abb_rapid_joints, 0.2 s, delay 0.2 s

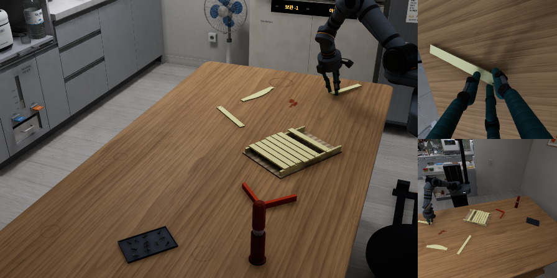R joints 12 24 48 99 -48 41 -47, 481 -354 32, -17 -31 -94, -54 82 -17, 30. Torso joints 704. Base. Camera 183 1760 945, 35 -80 -49, -92 -39 -2
MoveAbsJ [11.9,24.1,48.2,99.4,-47.5,41.2,-47.1], vmax, fine, tool0;
g_MoveTo 29.7;
Set_torso [703.6];
Set_base [0.0,0.0,0.0];

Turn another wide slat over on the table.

MoveAbsJ [13.3,23.7,49.3,99.2,-43.8,39.0,-49.8], vmax, fine, tool0;
g_MoveTo 44.6;
